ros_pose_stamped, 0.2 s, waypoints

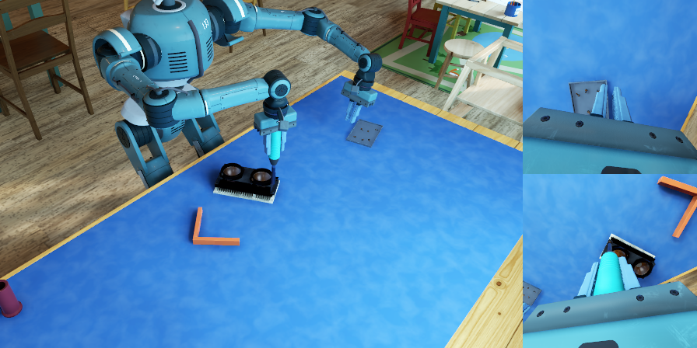R 504 -33 200, 1 0 -100, -36 -93 0, 34. L 491 388 94, -6 -22 -97, -100 0 6, 11. Base. Camera 1231 -883 1056, -51 56 -65, 73 68 2
right_pose: {position: {x: 0.5044, y: -0.0332, z: 0.1996}, orientation: {x: 0.983, y: -0.184, z: 0.006, w: 0.001}}
right_gripper: {position: 0.0336}
left_pose: {position: {x: 0.4913, y: 0.3877, z: 0.0939}, orientation: {x: 0.704, y: -0.700, z: 0.057, w: 0.101}}
left_gripper: {position: 0.0110}
base: {forward: 0.0000, left: 0.0000, turn_left: 0.000}

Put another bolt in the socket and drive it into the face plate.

right_pose: {position: {x: 0.5040, y: -0.0330, z: 0.2003}, orientation: {x: 0.983, y: -0.184, z: 0.006, w: 0.001}}
right_gripper: {position: 0.0000}
left_pose: {position: {x: 0.5015, y: 0.4342, z: 0.0802}, orientation: {x: 0.744, y: -0.665, z: 0.028, w: 0.056}}
base: {forward: 0.0000, left: -0.0002, turn_left: 0.000}
